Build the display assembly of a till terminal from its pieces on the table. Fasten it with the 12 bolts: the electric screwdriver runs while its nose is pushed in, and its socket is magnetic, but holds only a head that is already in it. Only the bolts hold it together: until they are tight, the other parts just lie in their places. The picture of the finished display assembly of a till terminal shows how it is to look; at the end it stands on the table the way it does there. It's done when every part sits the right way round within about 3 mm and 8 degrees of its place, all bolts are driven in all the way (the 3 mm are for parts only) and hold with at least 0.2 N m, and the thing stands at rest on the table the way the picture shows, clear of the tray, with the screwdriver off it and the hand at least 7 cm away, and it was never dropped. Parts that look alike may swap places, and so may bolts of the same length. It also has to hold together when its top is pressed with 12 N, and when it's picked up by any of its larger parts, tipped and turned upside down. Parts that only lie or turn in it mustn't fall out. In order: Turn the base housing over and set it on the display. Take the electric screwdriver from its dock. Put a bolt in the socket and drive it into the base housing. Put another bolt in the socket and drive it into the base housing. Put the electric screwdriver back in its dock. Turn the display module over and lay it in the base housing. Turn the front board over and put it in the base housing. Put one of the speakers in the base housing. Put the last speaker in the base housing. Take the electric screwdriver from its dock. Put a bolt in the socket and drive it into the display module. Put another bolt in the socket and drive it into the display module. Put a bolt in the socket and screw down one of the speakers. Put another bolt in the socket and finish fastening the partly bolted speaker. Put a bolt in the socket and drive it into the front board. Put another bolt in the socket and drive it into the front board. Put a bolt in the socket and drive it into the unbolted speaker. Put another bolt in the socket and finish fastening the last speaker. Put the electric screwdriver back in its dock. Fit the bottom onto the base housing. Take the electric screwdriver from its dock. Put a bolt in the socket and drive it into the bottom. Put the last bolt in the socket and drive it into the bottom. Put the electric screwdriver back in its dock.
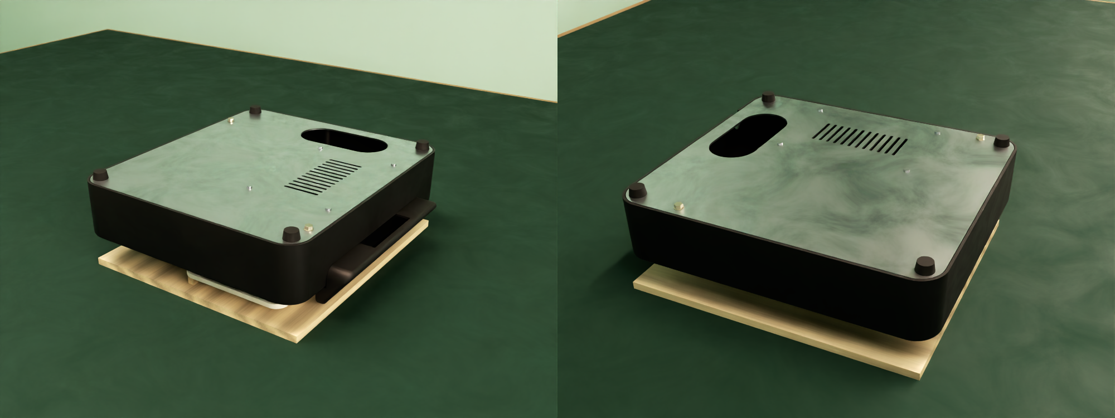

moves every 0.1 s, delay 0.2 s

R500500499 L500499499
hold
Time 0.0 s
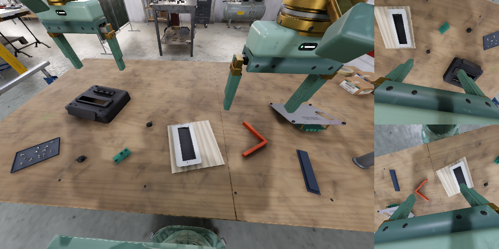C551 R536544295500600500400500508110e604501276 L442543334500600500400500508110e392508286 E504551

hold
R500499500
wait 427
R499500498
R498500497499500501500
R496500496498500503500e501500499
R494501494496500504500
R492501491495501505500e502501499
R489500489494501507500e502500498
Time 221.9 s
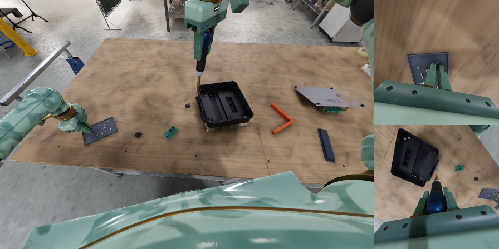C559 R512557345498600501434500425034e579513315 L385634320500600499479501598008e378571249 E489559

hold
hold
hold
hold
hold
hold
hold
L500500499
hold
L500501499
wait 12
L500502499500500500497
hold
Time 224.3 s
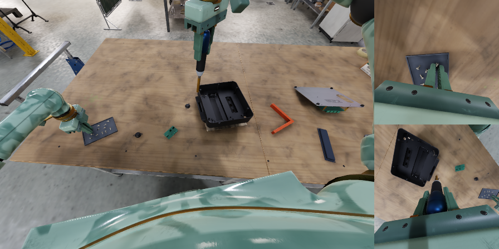C559 R512557345498600501434500425034e579513315 L385634320500600500479500598008e378572249 E489559

L500502499500499500505
hold
L500502499500500500500
hold
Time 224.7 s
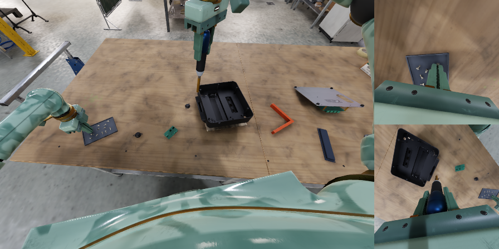C559 R512557345498600501434500425034e579514315 L385634320500600500478500598003e378572249 E489559

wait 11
L500502499500500500495
hold
hold
hold
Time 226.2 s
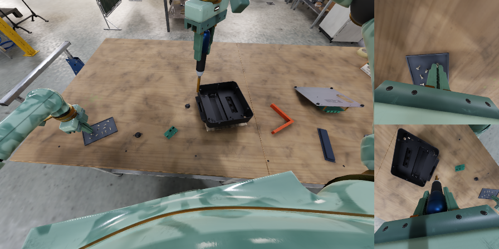C559 R512557345498600501434500425034e579513315 L385634320500600500478500598002e378572249 E489559

hold
hold
hold
hold
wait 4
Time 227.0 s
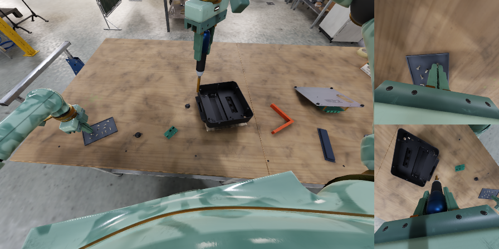C559 R512557345498600501434500425034e579514315 L385634320500600500478500598002e378572249 E489559

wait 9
R499499500 L500501500
R496502501 L500498500
R492506502 L501493500
R488512502 L503483500501501500500
R486518503500500500500 L506476500502503500500
R488521502 L516475503505508499500
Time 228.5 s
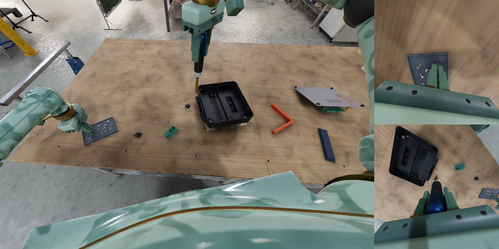C559 R510559345499600501434500425034e577514315 L385633320500600500478500598002e378571248 E489559

R492520501 L528479506508514498500
R496514500500500500500 L539487507512521498500
R498507499 L546494507515525498500
R499502499 L551497508517527498500
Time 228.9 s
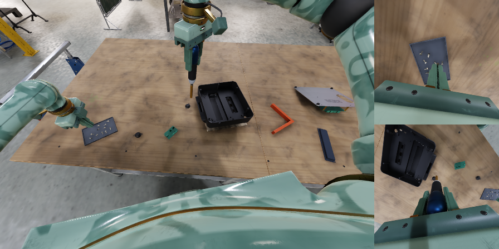C559 R505568346499600501434500425034e573519317 L394623322502600509494491599002e376568247 E489559

L553496509518528499500
L554496509519527501500
L555497508520526502500e512522496
L554497508520526504500
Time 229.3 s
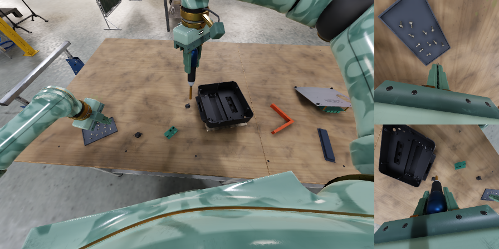C559 R505570347499600501434500425034e572521318 L415622326512594531532467589002e377573244 E489559

L553497508521525505500
L554496509522524507500
L555495509523523508500
L555496508523522510500
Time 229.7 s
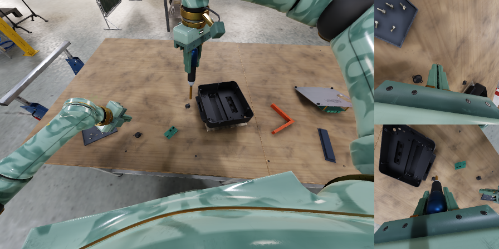C559 R505569346499600501434500425034e572521318 L438620329521583551563448558002e383582243 E489559

L554497508524521511500
L553496508524519512500e527521503
L552495509524518513500
L552495509525517514500
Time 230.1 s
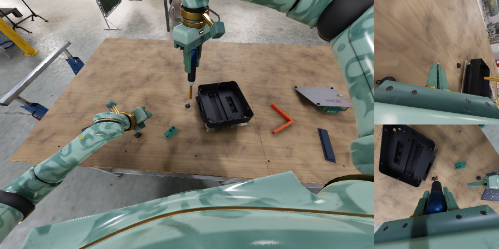C559 R505569346499600501434500425034e572521318 L461619333529567569584447515002e392591245 E489559

L552497508526515515500
L552496507526513516500
L552495507526512516500
L547497510523510515500
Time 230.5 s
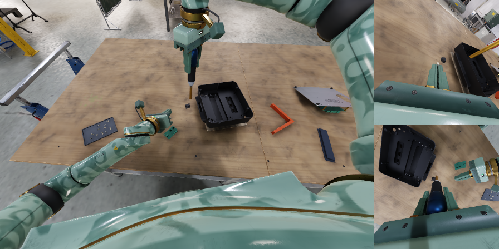C559 R505570347499600501434500425034e572521318 L483617337535546582592468478002e405598248 E489559

L540499513519508512500
L530500514513506508500
R500499499 L521500513507503505500
L511499510503501502500
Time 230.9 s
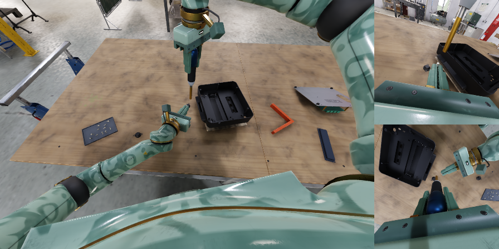C559 R505570347499600501434500425034e572521318 L502616342540526588591496459002e418602253 E489559

L504500505
hold
L500499500
L500499500
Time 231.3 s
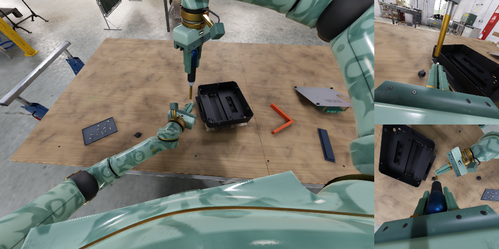C559 R505570347499600501434500425034e572521318 L507615346541523588591500458002e423602257 E489559

hold
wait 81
R501500498
R502503497
R503505497
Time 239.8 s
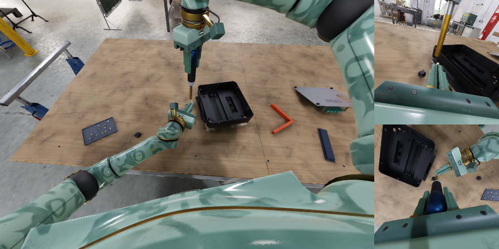C559 R505570347499600501434500425034e572521318 L507615346541523588591500458002e424602257 E489559

R503506498
R503505498
R503504499 L500499499
R502502499
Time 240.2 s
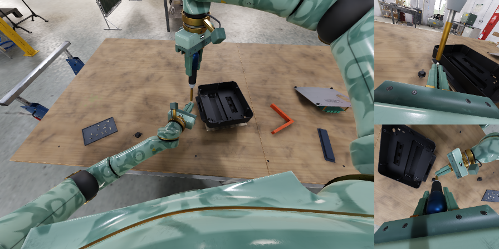C559 R506572346499600501434500425034e574522318 L507615346541523588591500458002e423602257 E489559

hold
hold
hold
hold
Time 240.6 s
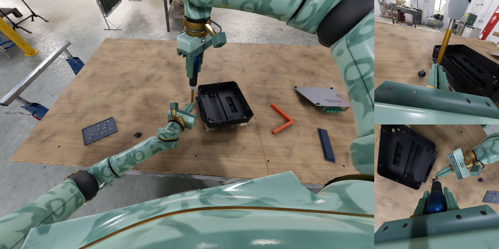C559 R507574346499600501434500425034e575523318 L507615346541523588591500458002e423602257 E489559

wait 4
R500499499
R500500500500497500500
R500500500500484500500
R500500500500471500500
R501500500500466500500
R500500500500466500500
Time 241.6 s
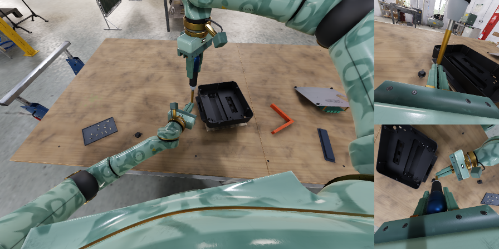C559 R507574346499600501441500419034e575524318 L507615346541523588591500458002e424602257 E489559

R498500500500465499500
R498500500500465499500
R499501499500465500500
R501501499500465501500
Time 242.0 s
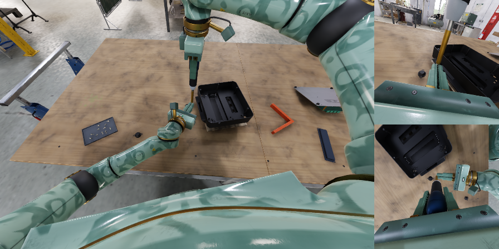C559 R506574346499600500488500401034e574529319 L507615346541524588591500458002e423602257 E489559

R500501498500465500500
R500500497501465500500
R500500497501465500500 L500498500501500500500
R501501499500466500500
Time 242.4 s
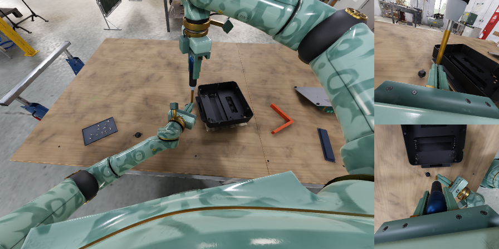C559 R506575346499600499539500408034e573534319 L507616346541524588591500458002e423602257 E489559

R501501501499466500500
R501500500500468500500 L500498499
R500500500500481500500
R499500500500494499500
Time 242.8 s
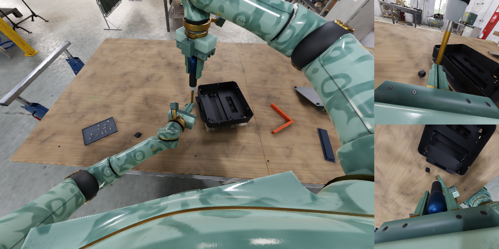C559 R507575345499600499579500439034e572538319 L507616346541524588591501458001e424602257 E489559

hold
R500500499501500500500
hold
hold
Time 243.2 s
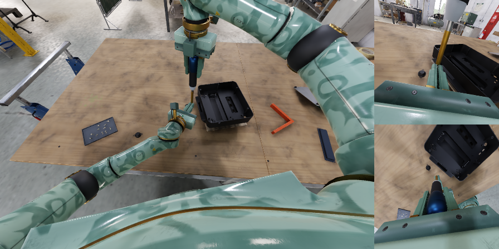C559 R507575345499600498589500454034e571539319 L507616346541524588591501458002e424602257 E489559

Re504488500
hold
hold
hold
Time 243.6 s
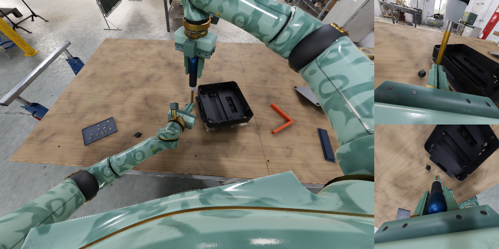C559 R507575345499600499589500454034e572537319 L507616346541524588591501458002e424602257 E489559

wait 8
R500500499501502500500
R500500499501514500500
R500500500500528500500
R500500500500534500500
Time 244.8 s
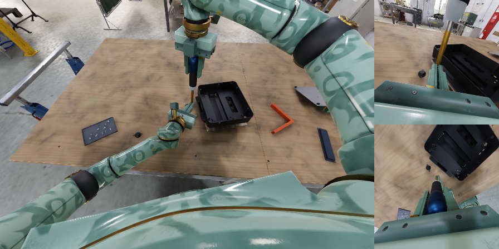C559 R507575345499600499588500453034e572536319 L507615346541524588591501458002e424602257 E489559

R500501500500535500500
R500500498501535500500
R500500498501535500500
R501500499500535500500
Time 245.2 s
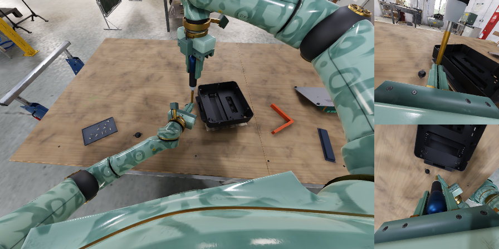C559 R507575345499600499558500419034e573531319 L507615346541524588591501458001e424602257 E489559

R500499499500535500500
R501499499500535500500
R501500499500534500500
R501500499500534500500
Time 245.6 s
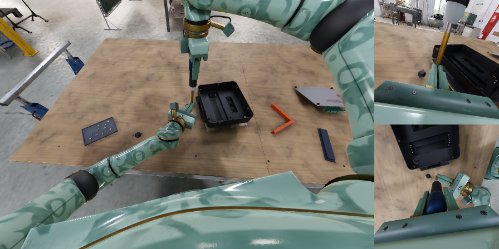C559 R507575345499600500510500401034e574526318 L507615346541524588591501458002e424602257 E489559

R499500500500535499500
R499500499500535499500
R500499499500532500500
R500499499500520500500
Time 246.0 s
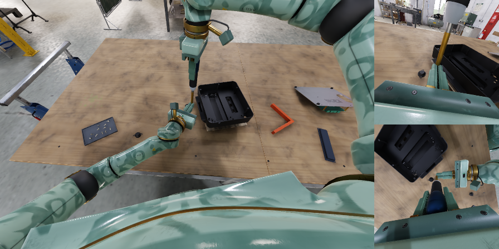C559 R507575346499600500460500408034e574521318 L507615346541524588591501458001e423602257 E489559

R500500499500508500500
R500500499
hold
Re499493499
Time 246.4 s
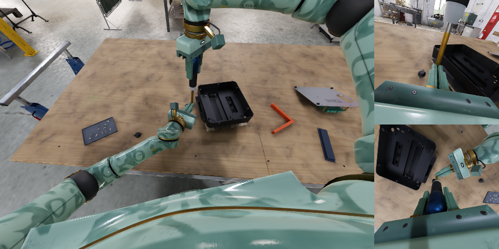C559 R507575346499600500433500425034e574518317 L507615346541524588591501458002e423602257 E489559

Le501501498
hold
hold
hold
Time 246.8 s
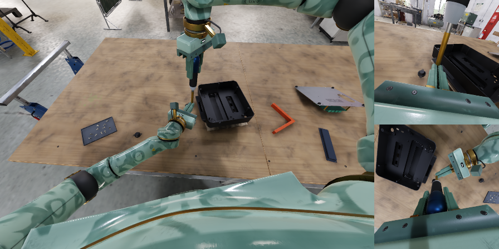C559 R507575345499600500433499425034e574516316 L507615345541524588591500458002e424602257 E489559

hold
hold
hold
hold
